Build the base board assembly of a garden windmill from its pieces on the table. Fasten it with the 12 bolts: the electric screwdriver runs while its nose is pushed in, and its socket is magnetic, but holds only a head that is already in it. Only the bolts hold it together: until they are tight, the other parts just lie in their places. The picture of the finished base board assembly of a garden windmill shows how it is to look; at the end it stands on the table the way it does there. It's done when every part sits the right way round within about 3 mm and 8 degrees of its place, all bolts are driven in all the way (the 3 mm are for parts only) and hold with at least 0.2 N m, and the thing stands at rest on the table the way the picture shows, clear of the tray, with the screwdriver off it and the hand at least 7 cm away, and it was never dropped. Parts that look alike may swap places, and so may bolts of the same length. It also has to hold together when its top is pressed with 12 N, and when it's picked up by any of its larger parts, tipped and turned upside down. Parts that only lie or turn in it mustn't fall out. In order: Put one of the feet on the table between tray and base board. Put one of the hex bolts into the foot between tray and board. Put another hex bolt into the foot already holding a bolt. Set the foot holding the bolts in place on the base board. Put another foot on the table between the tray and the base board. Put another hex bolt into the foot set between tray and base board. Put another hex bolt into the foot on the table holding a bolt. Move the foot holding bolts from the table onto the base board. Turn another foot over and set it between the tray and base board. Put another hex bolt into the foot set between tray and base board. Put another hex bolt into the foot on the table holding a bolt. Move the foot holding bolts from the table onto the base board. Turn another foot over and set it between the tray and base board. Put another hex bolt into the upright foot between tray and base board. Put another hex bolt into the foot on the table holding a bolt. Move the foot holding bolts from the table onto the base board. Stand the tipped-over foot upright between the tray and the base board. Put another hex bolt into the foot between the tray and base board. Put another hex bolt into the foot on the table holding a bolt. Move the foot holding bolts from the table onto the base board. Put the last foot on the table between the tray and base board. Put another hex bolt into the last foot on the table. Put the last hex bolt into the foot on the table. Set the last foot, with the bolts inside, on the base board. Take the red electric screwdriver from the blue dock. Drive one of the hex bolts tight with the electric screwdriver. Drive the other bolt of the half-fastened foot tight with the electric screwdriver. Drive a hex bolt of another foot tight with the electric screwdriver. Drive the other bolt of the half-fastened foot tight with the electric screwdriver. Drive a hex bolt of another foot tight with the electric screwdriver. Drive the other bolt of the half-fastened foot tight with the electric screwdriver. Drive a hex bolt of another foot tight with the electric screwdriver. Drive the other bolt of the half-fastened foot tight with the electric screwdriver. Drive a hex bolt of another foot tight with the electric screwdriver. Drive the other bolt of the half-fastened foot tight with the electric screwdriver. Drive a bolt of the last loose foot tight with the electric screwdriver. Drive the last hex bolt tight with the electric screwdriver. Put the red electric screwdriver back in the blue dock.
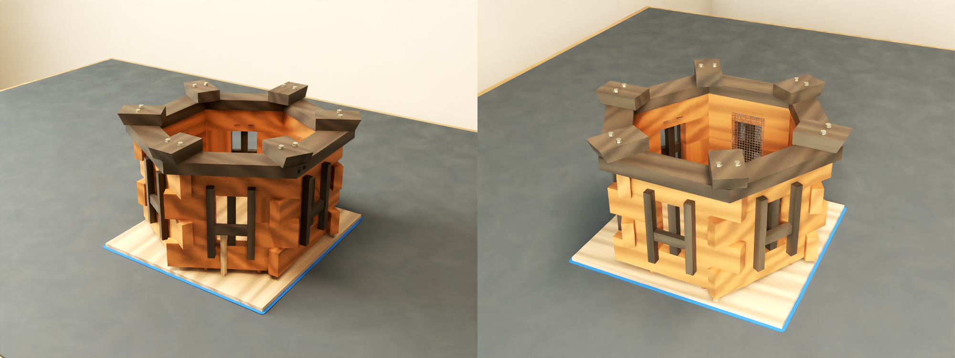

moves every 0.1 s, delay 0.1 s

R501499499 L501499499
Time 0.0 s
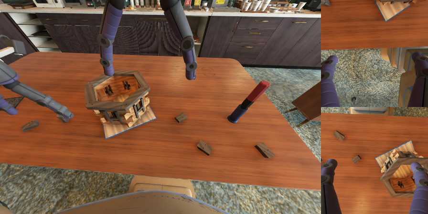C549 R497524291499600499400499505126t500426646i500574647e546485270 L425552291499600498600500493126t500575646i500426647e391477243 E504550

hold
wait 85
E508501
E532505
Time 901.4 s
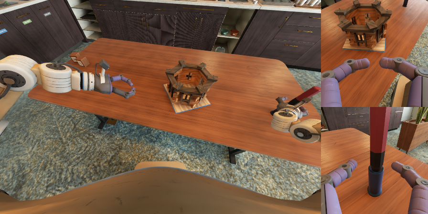C555 R677611335578520559560498420060t500461646i500538646e638547261 L473581333578552535541500409015t500516630i500485630e379565276 E500555

R516504507t500518496i500475494
R513504508t500526493i500464488
R509501505t500497501i500506502
Rt500489503i500516505
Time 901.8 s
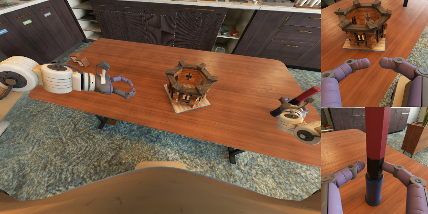C555 R683613338576520561563497422022t500478643i500517642e637550261 L473581333578552535541500409015t500516630i500485630e380565276 E500555

Rt500488504i500519506
Rt500495501i500509502
Rt500500501i500501500
Rt500501500
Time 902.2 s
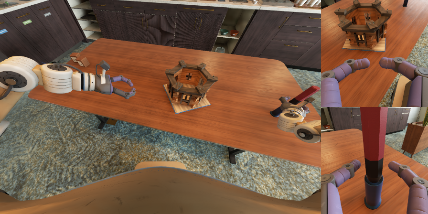C555 R684613338576520561563497422050t500467646i500534647e637550261 L473581333578552535541500409015t500516630i500485630e379565275 E500555

Rt500501500i500498500
Ri500498500
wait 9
R499498499
hold
R499498500
Rt500505500i500494500
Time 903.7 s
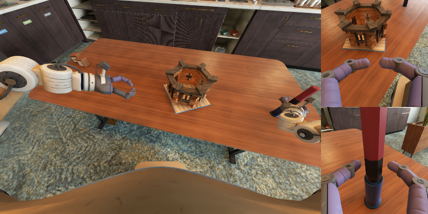C555 R684613339576520561563497422046t500468646i500531647e637550261 L473581333578552535541500409015t500516630i500485630e379565275 E500555

R499498500
Rt500506500i500494500
Rt500506500i500494500
Rt500506500i500494500
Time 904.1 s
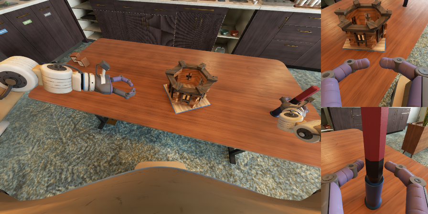C555 R684613339576520561563497422032t500475646i500524647e637550262 L473581333578552535541500409015t500516630i500485630e379565275 E500555

Rt500506500i500494500
Rt500503500i500494500
Rt500507497i500490496
Rt500517493i500475489
Rt500526488i500464480
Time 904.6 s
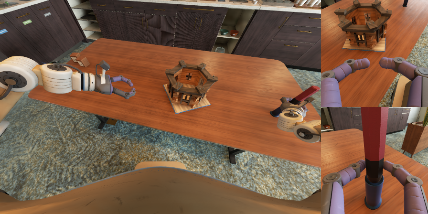C555 R684613339576520561563497422025t500479646i500520647e637550262 L473581333578552535541500409015t500516630i500485630e379565275 E500555

Rt500526487i500463479
Rt500527487i500462479
hold
Rt500526488
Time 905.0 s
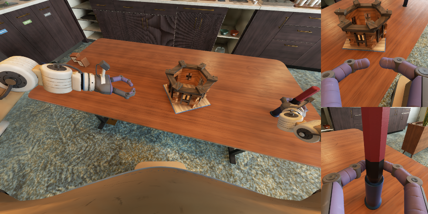C555 R684613339576520561563497422023t500480645i500520646e637550261 L473581333578552535541500409015t500516630i500485630e379565275 E500555

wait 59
R499496499
R499491499
R499484499
R499473499
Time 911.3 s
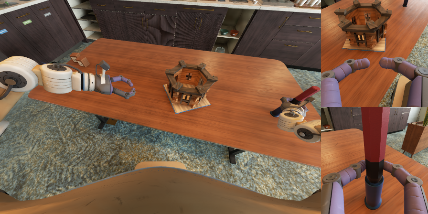C555 R683612339576520561563497422023t500480645i500520646e638548260 L473581333578552535541500409015t500516630i500485630e379565275 E500555

R498465500
R498461501
R498461501
R499455500
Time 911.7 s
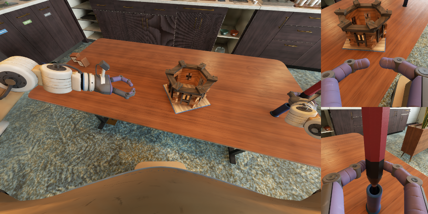C555 R683597340576520561563497422023t500480645i500520646e641542252 L473581333578552535541500409015t500516630i500485630e379565275 E500555

R498450501
R494449506
R490451514501497500500
R484462525500495500500
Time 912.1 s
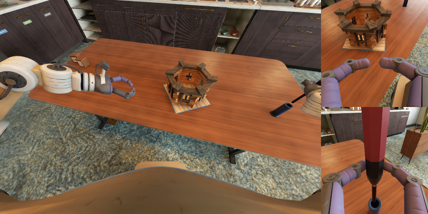C555 R682580342576520562563497423023t500480645i500520646e643538244 L473581333578552535541500409015t500516630i500485630e379565275 E500555

R479471535500493500500
R475477540500492500500
R474479540500492500500
R473480540500492501500
